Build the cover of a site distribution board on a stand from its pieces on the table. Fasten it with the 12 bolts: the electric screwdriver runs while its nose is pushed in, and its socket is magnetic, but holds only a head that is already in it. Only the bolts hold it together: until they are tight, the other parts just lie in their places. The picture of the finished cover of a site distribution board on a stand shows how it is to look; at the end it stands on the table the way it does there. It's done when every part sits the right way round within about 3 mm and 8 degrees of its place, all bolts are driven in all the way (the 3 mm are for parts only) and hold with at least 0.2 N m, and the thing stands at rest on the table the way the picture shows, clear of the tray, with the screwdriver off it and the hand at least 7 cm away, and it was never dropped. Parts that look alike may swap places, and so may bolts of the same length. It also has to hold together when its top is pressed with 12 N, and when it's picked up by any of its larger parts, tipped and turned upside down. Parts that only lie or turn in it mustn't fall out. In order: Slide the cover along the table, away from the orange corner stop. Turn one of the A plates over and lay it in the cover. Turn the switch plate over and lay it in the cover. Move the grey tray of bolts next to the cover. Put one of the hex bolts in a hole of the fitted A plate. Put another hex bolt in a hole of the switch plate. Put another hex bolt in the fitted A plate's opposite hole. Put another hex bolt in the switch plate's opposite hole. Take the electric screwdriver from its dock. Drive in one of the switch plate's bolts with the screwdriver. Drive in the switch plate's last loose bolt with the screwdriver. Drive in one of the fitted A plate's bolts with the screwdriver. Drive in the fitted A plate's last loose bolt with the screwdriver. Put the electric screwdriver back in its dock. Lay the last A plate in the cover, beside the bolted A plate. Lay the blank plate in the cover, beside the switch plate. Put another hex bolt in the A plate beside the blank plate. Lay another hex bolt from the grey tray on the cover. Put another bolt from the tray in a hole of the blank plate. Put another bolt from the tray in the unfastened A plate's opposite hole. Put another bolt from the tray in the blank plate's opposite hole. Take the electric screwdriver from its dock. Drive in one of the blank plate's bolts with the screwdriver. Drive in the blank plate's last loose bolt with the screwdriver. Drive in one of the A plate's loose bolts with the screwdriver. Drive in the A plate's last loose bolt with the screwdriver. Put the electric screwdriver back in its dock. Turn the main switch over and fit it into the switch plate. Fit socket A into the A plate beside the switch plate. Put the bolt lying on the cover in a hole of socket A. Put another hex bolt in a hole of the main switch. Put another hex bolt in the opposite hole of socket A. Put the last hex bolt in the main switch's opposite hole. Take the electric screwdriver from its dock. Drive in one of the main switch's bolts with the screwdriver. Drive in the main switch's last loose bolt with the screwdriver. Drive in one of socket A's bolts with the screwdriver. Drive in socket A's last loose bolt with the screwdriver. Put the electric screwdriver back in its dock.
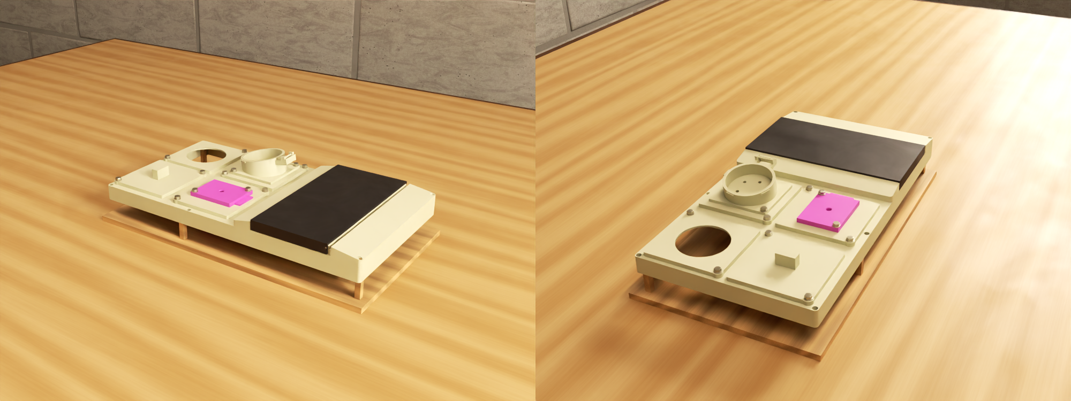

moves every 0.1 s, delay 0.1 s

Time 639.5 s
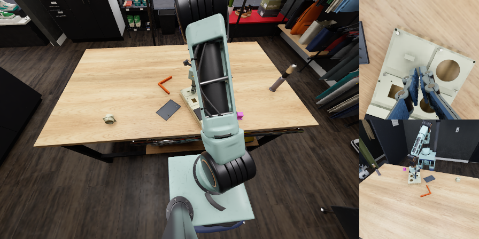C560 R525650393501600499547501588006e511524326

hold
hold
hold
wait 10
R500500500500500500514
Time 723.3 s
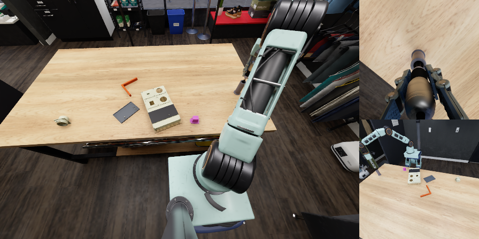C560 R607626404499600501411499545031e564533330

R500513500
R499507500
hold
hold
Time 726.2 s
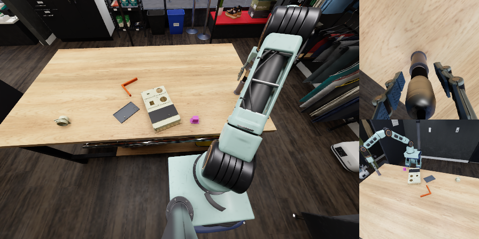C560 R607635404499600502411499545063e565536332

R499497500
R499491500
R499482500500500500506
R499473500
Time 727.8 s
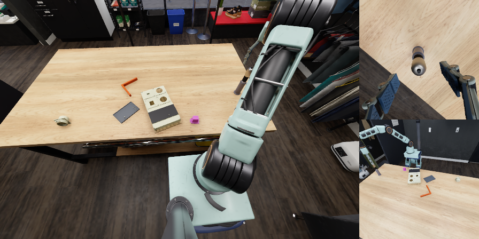C560 R607607404500600502411499546084e563529327

hold
hold
hold
hold
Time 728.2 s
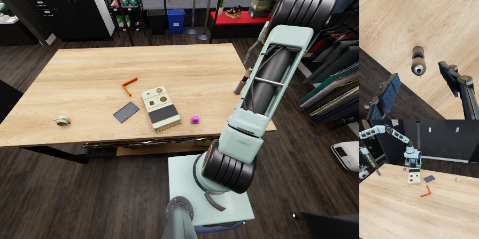C560 R607607404500600502411499546080e563529327

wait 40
R500499499
R499497499
R496496496498502501500
R490498491495505503500
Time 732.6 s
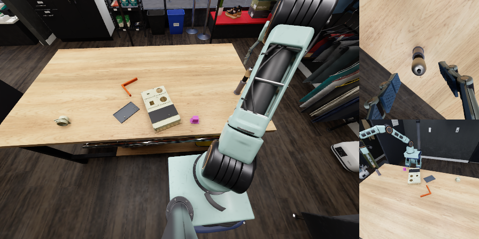C560 R606606404500600502411499546080e563529327

R481504484493508505500
R472512477490512506500
R467518473489514507496
R466521472488515509500
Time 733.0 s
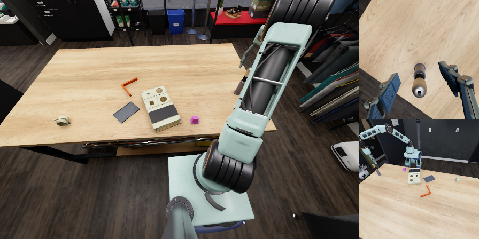C560 R597609396491599490419499559080e560528327

R466522470488516510492
R465522471489516511500
R464521471490515512494
R466520472490515512500
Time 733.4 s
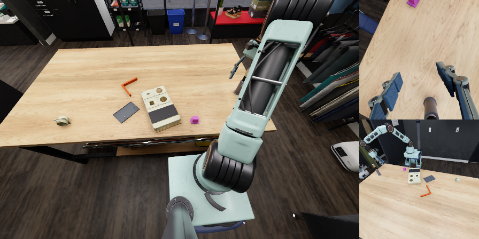C560 R582619383473594478435499576067e558526326

R466521472491515513495
R465521472492515513500
R466519471493515513495
R465519470493516514500
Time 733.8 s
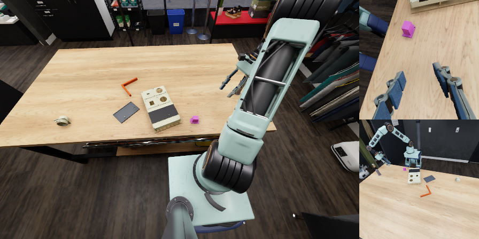C560 R568627372454585475452500588058e559524324

R465520471494516515497
R465521474495515514500
R466521474496515514500
R467519473497515515500
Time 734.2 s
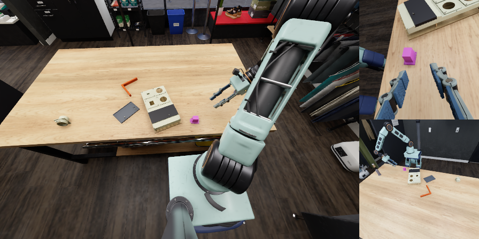C560 R551637358430569483477501597047e563524322

R468519472498515515500
R469518473499514514500
R475514478500511511500
R483510486500508507503
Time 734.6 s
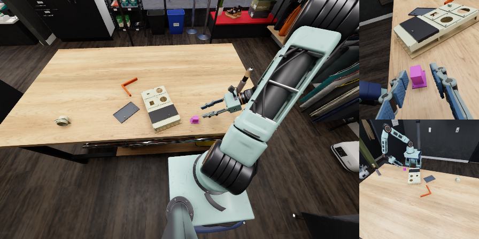C560 R537645346414552498498501600047e572528321

R491506493499504504500
hold
R500500500500500500496
hold
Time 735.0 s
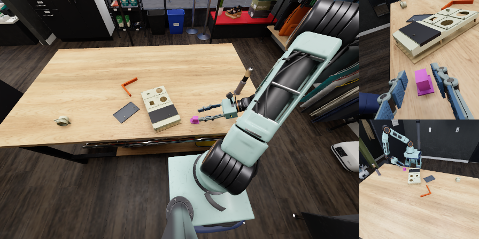C560 R533647343412547503504501600050e576531321

hold
hold
hold
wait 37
R498504500
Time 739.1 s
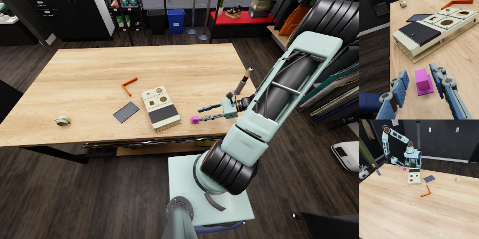C560 R533647343412547503504501600046e576531321

R495509499
R492515499
R492520500500501500500
R492519501
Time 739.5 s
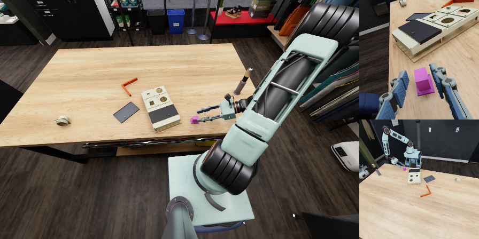C560 R532650343412547503504501600046e576533322

R494516500
R495512500
R496509500
R498505500
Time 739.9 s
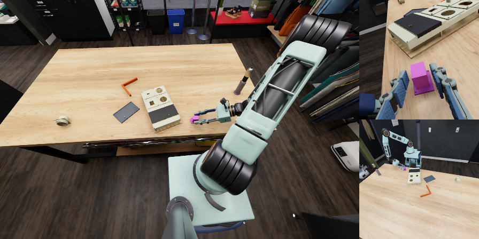C560 R528658343412547504505501600046e578539326

hold
R500500500
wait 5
R500500500500500500473
hold
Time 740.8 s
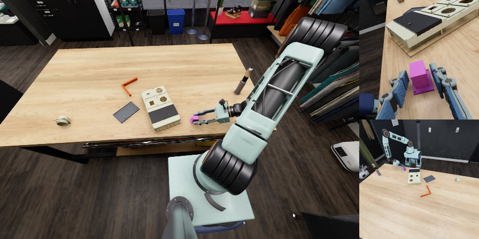C560 R528659343412547504505501600046e579540326

hold
hold
hold
hold
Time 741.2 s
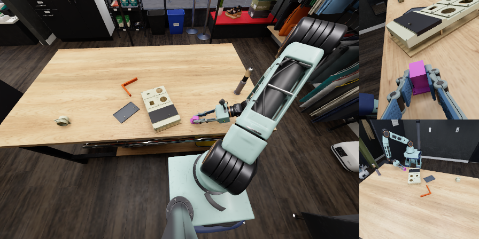C560 R528659343412547504505501600026e579540326

R500500500500500500492
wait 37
R500499500
R500496500
R500490500500500499500
R500483502500500497500
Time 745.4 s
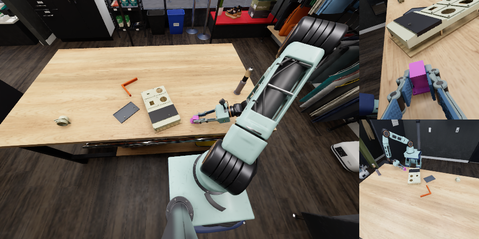C560 R528658343412547504505501600026e578539326

R499480505499501492500
R498482508498503485500
R497485512498505477500
R496490514497505472500
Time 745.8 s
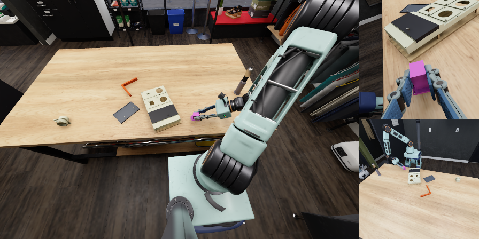C560 R527651345419558505507501600026e569526320

R496494515496505469500
R496497515495506469500
R496498515495506470500
R496499514495505472500
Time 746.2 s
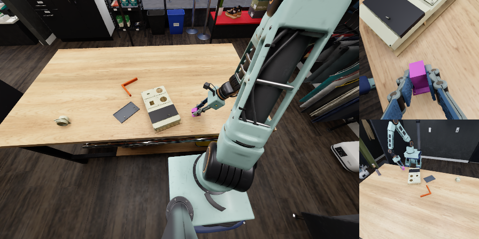C560 R526648352453588506516502599026e544508309

R497499514495505474500
R497500513495505475500
R497500513494505476500
R498501513493505474500
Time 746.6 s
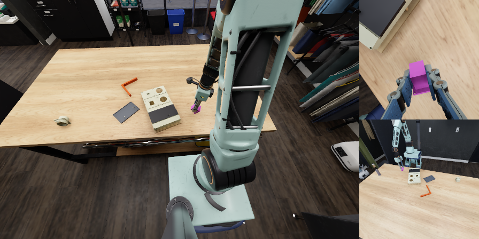C560 R525648357491600501524501597026e522506305

R498502514491506471500
R497503515490506469500
R498504514490506469500
R499505513490506470500
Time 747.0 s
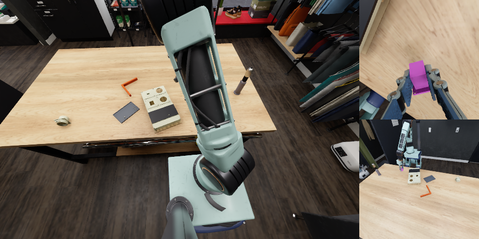C560 R524648363530594488533501594026e496518310

R498506513489506471500
R498510510490505476500
R499514506492504483500
R501516502496502491500
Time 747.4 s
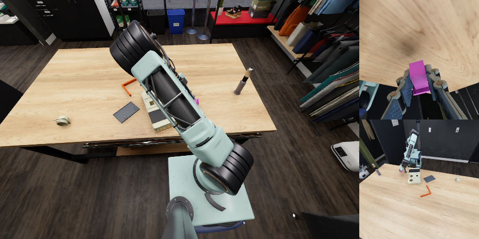C560 R522650369564572472541499591026e475544320

R501516501
R500513500499500499500
R500509500
R500505500
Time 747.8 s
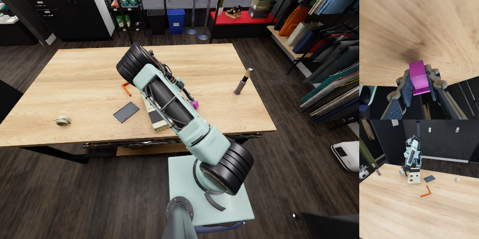C560 R522656370569565468543499590026e473555324

hold
hold
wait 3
R500501500
hold
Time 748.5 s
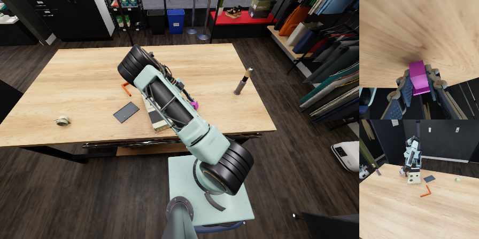C560 R522657370569565468543500590026e473556324

R501502499
R501502499
R500503500
R500503500
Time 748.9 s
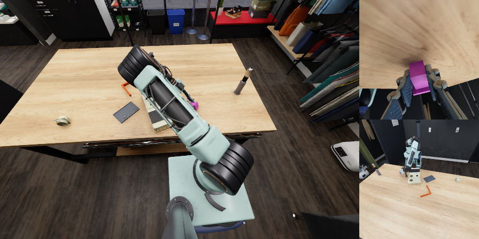C560 R523658370569565468543500590026e472556324

R501502500
R501502500
R500500500
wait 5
R500500500500500500540
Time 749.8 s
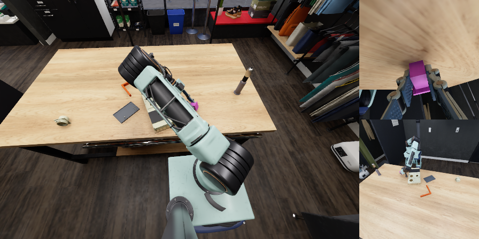C560 R523659370569565468543500590026e472557325

R501500500500500500540
R501500500500500500540
R500500500500500500532
hold
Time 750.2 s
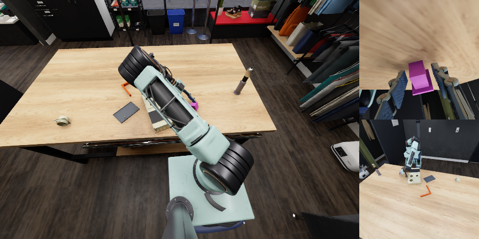C560 R523659370569565468543500590059e472557325

hold
hold
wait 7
R500499501
R498497502
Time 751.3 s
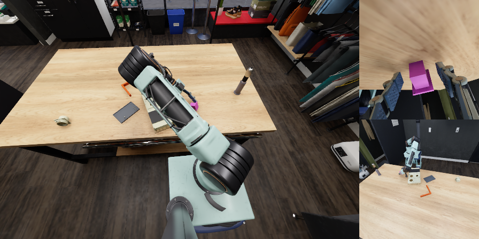C560 R523659370569565468543500590069e472557325

R496492503
R492487504501500501500
R492482504502500504500
R494479502504500509500
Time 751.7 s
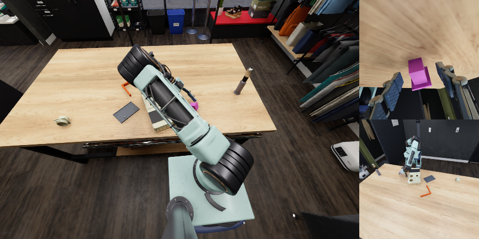C560 R521655371569565468543499590069e473555324

R500477499507500516500
R505476497510500523500
R510480495512500527497
R512485495513501528500
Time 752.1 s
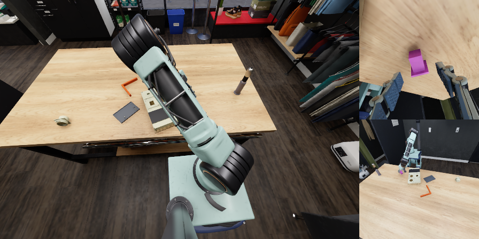C560 R520646371552582476543500591069e481534318

R512491495513501528500
R512496495513500528500
R511498495513500528494
R512498494512500528500e560480489
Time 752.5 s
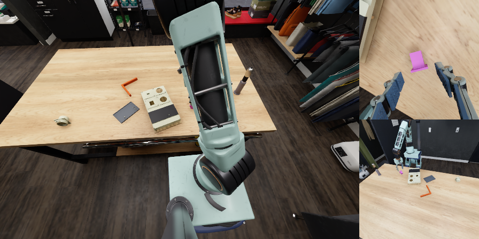C560 R525642369512599494543500590066e507512309

R512499494512500528500e552489495
R511500495512500528497
R511500496512500527494
R512501496513500528500e548512517
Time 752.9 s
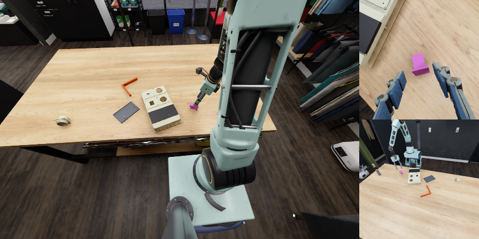C560 R530642366471595512542501591058e530506306

R512504496514500529500
R512508496514500529500
R513511496513500529500
R512513495512500527500
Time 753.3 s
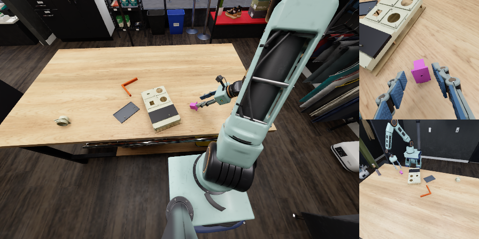C560 R535644364436571529542501591054e553515316

R510515495511500523500
R506515497508500517500
R503513498504500509500
R501510499502500503500
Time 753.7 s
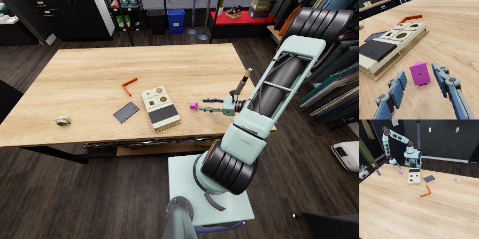C560 R539649363417540538542501591054e576537326

R500505499
R500502500
R500501500
hold
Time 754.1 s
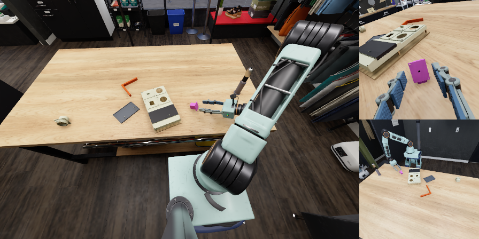C560 R539652363415537539542501591054e579541327

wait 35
R499501500
R496504500
R493507501500501501503
R491507503
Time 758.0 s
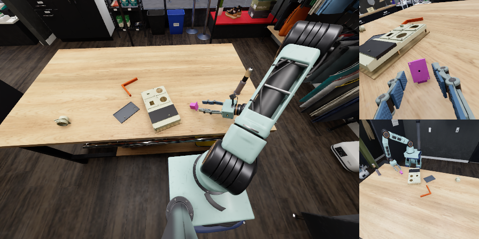C560 R539653363416537539542501591054e579542327

R490507503500500500495
R491506504
R492504504500500500495
R494502503
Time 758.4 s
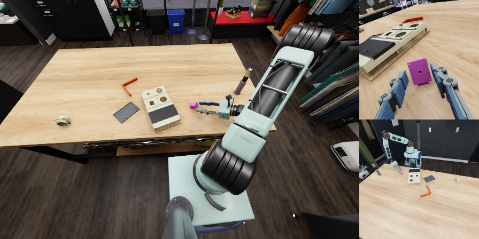C560 R535656364415536539543501590050e578544329

R496501502
R498501501
hold
hold
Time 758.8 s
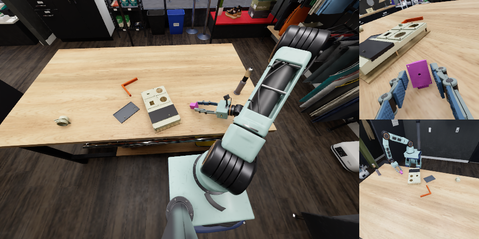C560 R533657365415536539543501590048e578545330

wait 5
R500499501
R500499501500500500485
hold
hold
